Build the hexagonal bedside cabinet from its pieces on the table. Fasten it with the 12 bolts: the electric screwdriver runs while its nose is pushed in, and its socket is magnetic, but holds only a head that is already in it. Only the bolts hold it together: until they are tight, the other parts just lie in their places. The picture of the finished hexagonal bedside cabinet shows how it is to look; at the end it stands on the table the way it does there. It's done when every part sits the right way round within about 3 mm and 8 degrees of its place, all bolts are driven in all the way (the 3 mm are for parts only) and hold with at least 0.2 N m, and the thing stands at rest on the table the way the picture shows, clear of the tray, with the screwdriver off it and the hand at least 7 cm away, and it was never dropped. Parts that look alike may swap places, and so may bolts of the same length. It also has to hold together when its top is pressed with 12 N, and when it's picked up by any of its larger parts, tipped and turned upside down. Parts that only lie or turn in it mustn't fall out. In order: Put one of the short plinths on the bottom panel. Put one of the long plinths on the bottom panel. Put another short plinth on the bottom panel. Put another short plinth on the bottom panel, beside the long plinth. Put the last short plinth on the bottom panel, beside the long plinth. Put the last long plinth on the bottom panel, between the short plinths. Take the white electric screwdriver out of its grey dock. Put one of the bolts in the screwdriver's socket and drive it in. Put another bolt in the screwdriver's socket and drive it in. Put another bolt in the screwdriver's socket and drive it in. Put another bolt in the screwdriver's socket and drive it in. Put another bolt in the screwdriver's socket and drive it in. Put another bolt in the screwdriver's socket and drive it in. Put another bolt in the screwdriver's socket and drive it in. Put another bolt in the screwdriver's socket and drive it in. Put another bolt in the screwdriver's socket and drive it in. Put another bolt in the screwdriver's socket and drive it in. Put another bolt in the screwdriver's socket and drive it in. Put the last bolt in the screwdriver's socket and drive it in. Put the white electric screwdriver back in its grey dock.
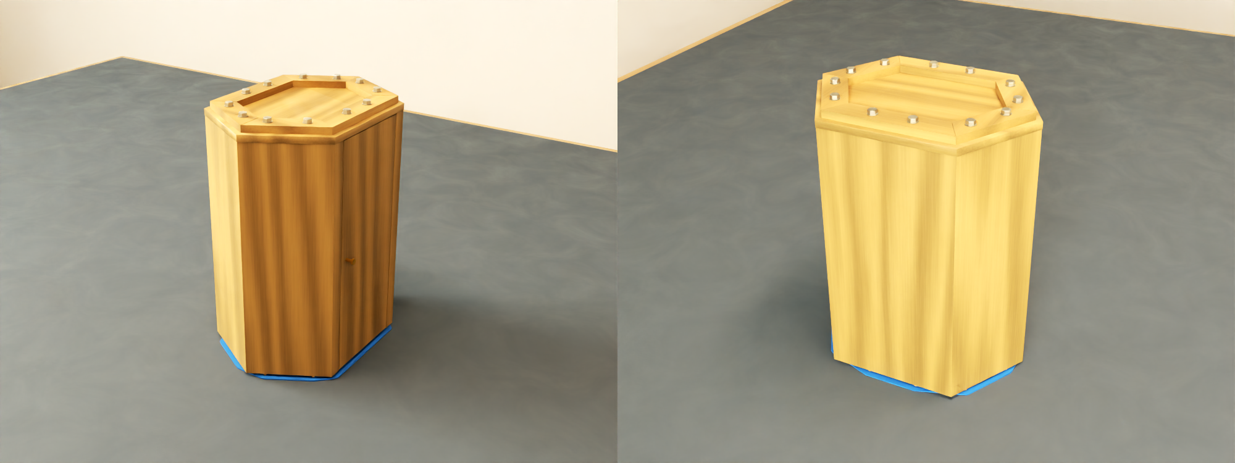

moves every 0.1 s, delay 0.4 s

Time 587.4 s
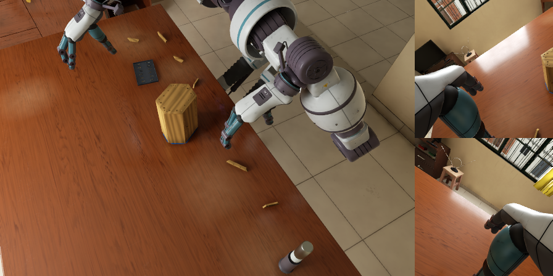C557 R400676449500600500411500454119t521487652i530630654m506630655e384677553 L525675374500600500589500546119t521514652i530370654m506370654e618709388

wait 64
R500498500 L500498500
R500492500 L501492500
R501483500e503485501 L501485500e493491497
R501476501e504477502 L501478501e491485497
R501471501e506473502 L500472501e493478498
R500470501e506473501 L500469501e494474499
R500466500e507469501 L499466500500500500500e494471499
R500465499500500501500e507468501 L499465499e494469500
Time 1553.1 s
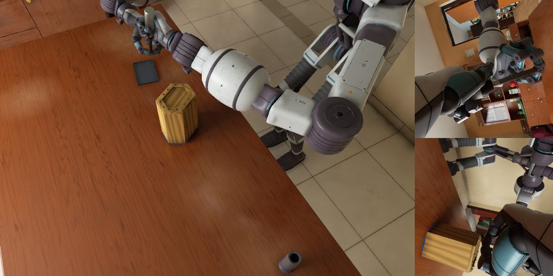C557 R444694472512545411599501514000t525551633i528566635m509556578e479680600 L433660463403520512493525404000t585383598i531458585m507458571e575655363

hold
hold
hold
hold
R501499500
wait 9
R500500499
hold
R501500499
hold
hold
hold
hold
hold
hold
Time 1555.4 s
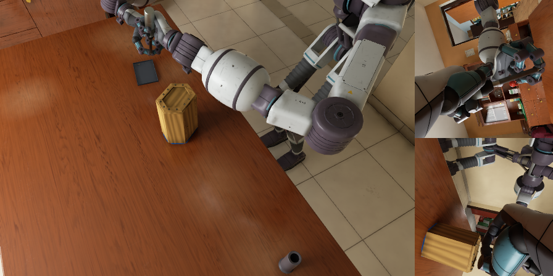C557 R445694472512545411599501514000t525551633i528566635m509556578e479680600 L433660463403520512493525404000t585383598i531458585m507458571e575655363

hold
hold
hold
R501499500
hold
hold
R501499499
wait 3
R500500500
hold
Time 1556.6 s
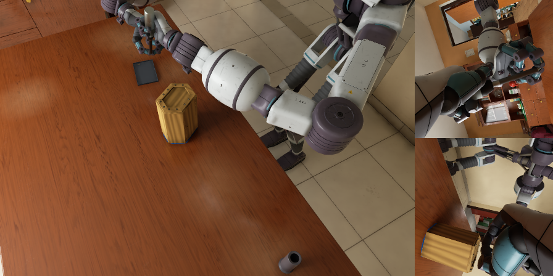C557 R445694472512545411599501514000t525551633i528566635m509556578e479680600 L433660463403520512493525403000t585383598i531458585m507458571e575655363

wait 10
R500501501
R499501502
R499500501
hold
R500500499
hold
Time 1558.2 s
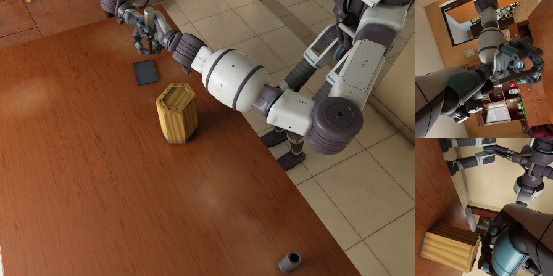C557 R445694472512545411599501514000t524551633i528566635m509556578e479680600 L433660463403520512493525403000t585383598i531458585m507458571e575655363

R501500499
R501500501
R501499502
R500499502500499499500
R499499501500498499500
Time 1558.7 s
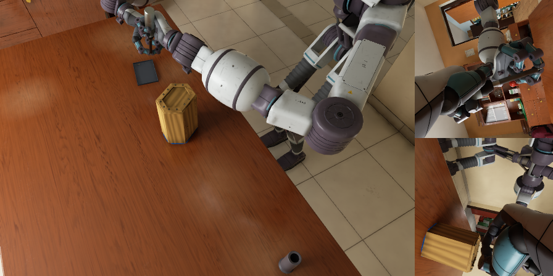C557 R445694472512545411599501514000t524551633i528566635m509556578e479680600 L433660463403519512493525403000t585383598i531458585m507458571e575655363

R498500499500497499500
R499500498501496499500
R500500498501496499500
R501500499501496499500
R501500500501497499500
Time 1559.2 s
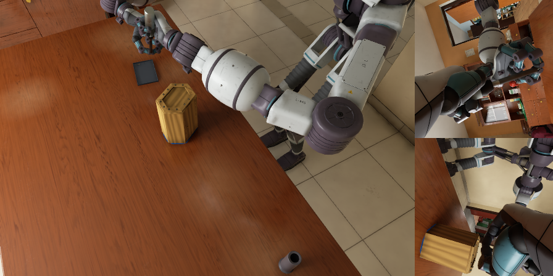C557 R445693472513545412599500515000t524551633i528566635m509556578e478680600 L434660463403520512494526404000t585383598i531458585m507458571e575655363

R501500501
R500499501500501500500
R500499501499504501500
R500499500499507503500
R501500500498509503500
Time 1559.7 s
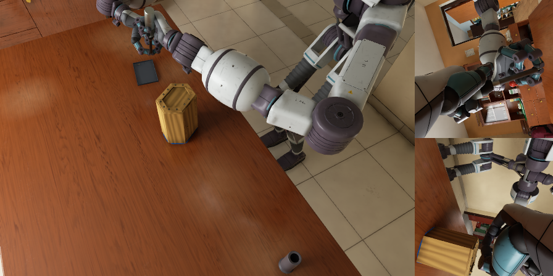C557 R445694472520546413598498521000t524551633i528566635m509556578e477680595 L433660463403520512494525404000t585383598i531458585m507458571e575655363

R502499500498509503500
R502500500498508502500
R502499501499505502500
R501500501499503501500
R500500501500502501500
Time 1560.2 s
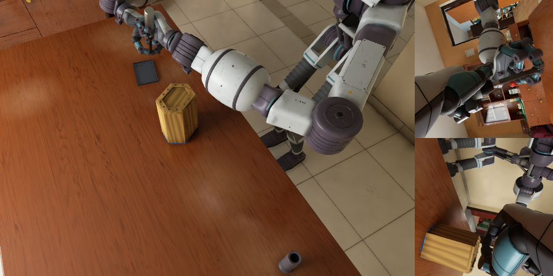C557 R445694472512545411599501513000t524551633i528566635m509556578e479680600 L433660463403520512493525404000t585383598i531458585m507458571e575655363

R499500500500501500500
R499500500
R500501500
R500502501
R500502501
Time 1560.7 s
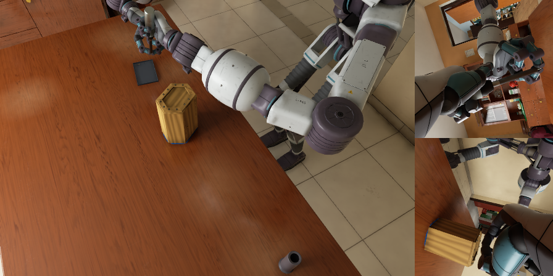C557 R445694472502544410600504504000t524551633i528566635m509556578e481680606 L434660463403520512493525404000t585383598i531458585m507458571e575655363

hold
hold
hold
hold
hold
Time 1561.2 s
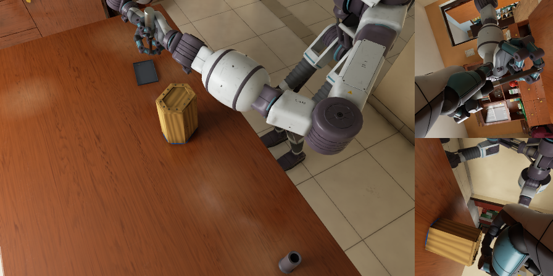C557 R445694472502544410600503504000t524551633i528566635m509556578e481680606 L433660463403519512493525404000t585383598i531458585m507458571e575656363

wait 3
Rt501502498i500498499m500500501
Rm500499502
Rm500499503
Rm500499503
Rt501503499
hold
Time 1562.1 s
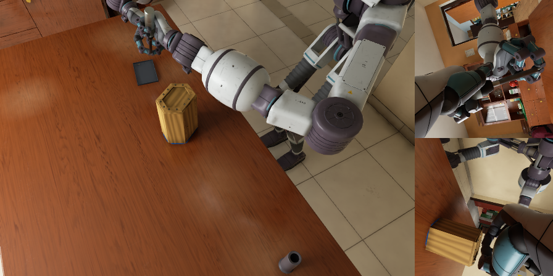C557 R445694472502544410600503504000t524550633i528566635m509556579e481680606 L433660463403519512493525404000t585383598i531458585m507458571e575655363

Rm500500501
hold
hold
hold
hold
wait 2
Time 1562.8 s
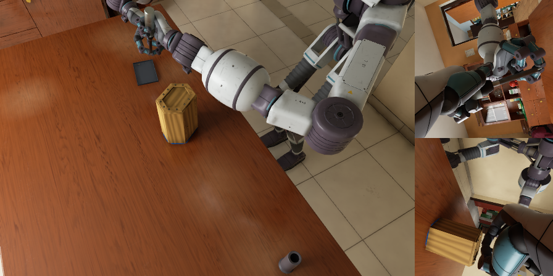C557 R445694472502544410600503504000t524551633i528566635m509555583e481680606 L433660463403519512493526404000t585383598i531458585m507458571e575655363

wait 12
Rt500501499i500499499
Rt500499500i500499500
Ri500501500
Rt500499500
Rt500499500i500502500
Rt500498500i500502500
Rt500495500i499505500m500500502
Rt500495500m500499506
R500501500i499503500m500500507
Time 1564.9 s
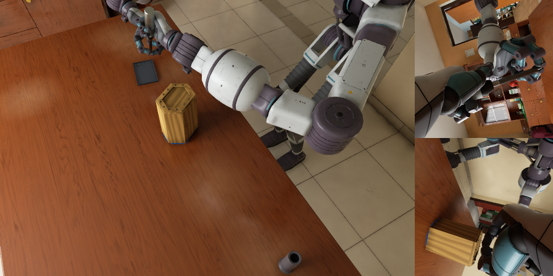C557 R445694472502544410600503504000t524549633i528568635m509555583e481680606 L433660463403519512493526404000t585383598i531458585m507458571e575655363

Rm500500503
Ri500501500m500500503
Rm500500503
R501499501 L500499500
R501498503 L501497500
R500496505m500500501 L501495499
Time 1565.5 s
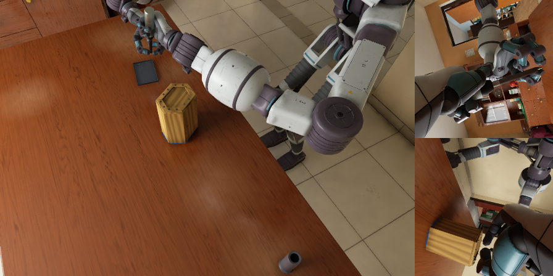C557 R444694472502544410600503504000t524544633i527573635m509554589e481680606 L433660463403520512493525404000t585383598i531458585m507458571e575655363

R500495508t500499500 L502493497
R500492507501500500500 L505492495499501499500
R500488503503500500500 L511491492497503498500
R499483493505500499500 L519492487495504498500
R498481481507500499500 L527495482492506497500
